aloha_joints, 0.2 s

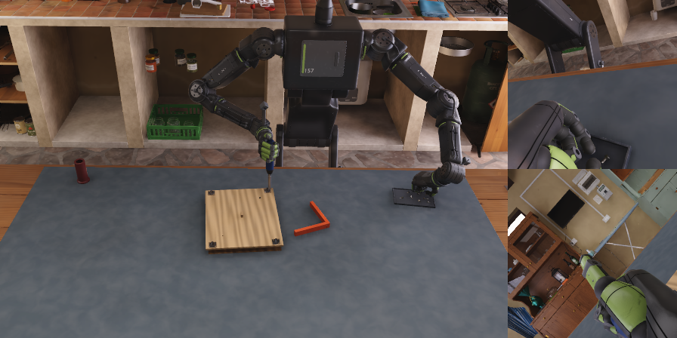R joints -6 52 -44 126 104 44 12, 408 -145 229, 64 77 2, 76 -64 9, 0, tips 66 95 80, 22 45 72, 5 44 73, -11 41 73, -29 45 71. L joints 47 46 -64 57 89 -104 -132, 364 390 15, -16 14 -98, 80 60 -4, 0, tips 18 -37 106, 18 -58 108, 7 -44 74, -10 -40 66, -21 -39 60. Torso joints 469. Base. Camera 1916 -252 1201, -82 0 -57, 0 100 1
[0.815, 0.800, -1.121, 0.993, 1.559, -1.818, -2.312, 0.00, 0.018, -0.037, 0.106, 0.018, -0.058, 0.108, 0.007, -0.044, 0.074, -0.010, -0.040, 0.066, -0.021, -0.039, 0.060, -0.111, 0.903, -0.772, 2.204, 1.823, 0.767, 0.217, 0.00, 0.066, 0.095, 0.080, 0.022, 0.045, 0.072, 0.005, 0.044, 0.073, -0.011, 0.041, 0.073, -0.029, 0.045, 0.071, 0.469, 0.000, 0.000, 0.000]

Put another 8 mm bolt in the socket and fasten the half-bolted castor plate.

[0.814, 0.801, -1.120, 0.995, 1.560, -1.818, -2.311, 0.00, 0.018, -0.037, 0.106, 0.018, -0.058, 0.108, 0.007, -0.044, 0.074, -0.010, -0.040, 0.066, -0.021, -0.039, 0.060, -0.111, 0.910, -0.765, 2.224, 1.841, 0.770, 0.207, 0.00, 0.064, 0.095, 0.079, 0.022, 0.045, 0.068, 0.005, 0.044, 0.068, -0.012, 0.041, 0.068, -0.029, 0.045, 0.070, 0.469, 0.000, 0.000, 0.000]
